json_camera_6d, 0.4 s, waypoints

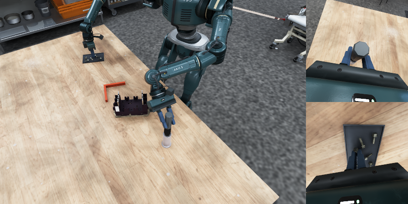R -427 -335 1478, 1 66 75, 41 68 -60, 5. L 68 92 882, 34 94 10, -88 35 -32, 29. Base. Camera 1654, 0 -67 -75
{"right": {"position": [-0.427, -0.335, 1.478], "rotation": [0.910, -0.314, 0.271, 0.414, 0.681, -0.604], "gripper": 0.005}, "left": {"position": [0.068, 0.092, 0.882], "rotation": [0.333, -0.017, -0.943, -0.880, 0.354, -0.317], "gripper": 0.029}, "base": [0.000, 0.000, 0.000]}

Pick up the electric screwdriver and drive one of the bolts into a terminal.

{"right": {"position": [-0.424, -0.341, 1.461], "rotation": [0.923, -0.301, 0.241, 0.384, 0.670, -0.635], "gripper": 0.000}, "left": {"position": [0.067, 0.071, 0.859], "rotation": [0.334, -0.017, -0.942, -0.880, 0.352, -0.319], "gripper": 0.000}, "base": [0.000, 0.000, 0.000]}
